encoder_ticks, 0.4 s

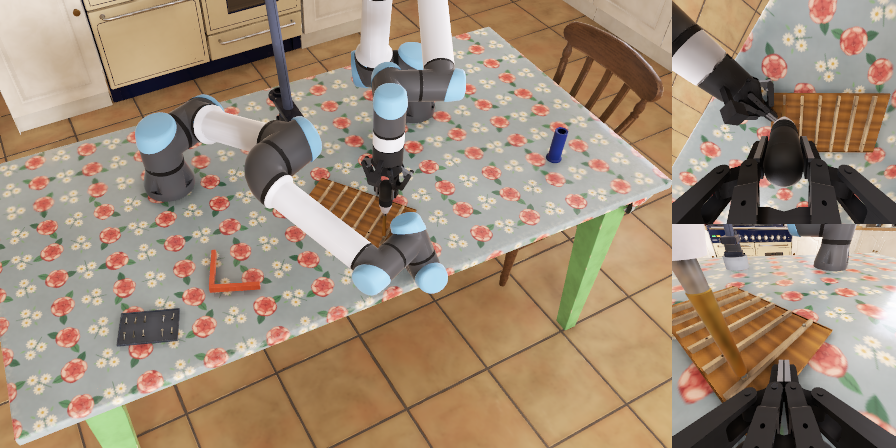R joints 24 74 26 40 58 17, 564 92 788, -88 19 -43, 21 98 1, 0. L joints 25 17 91 108 91 -27, 547 53 968, 1 0 -100, -79 -62 -1, 36. Camera 1603 -565 2151, -62 28 -73, 42 91 -1
2321,2887,2344,2502,2704,2242,0,2328,2238,3089,3282,3078,1738,36

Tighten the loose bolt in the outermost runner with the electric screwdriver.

2322,2884,2356,2517,2707,2246,0,2327,2238,3092,3286,3078,1738,26
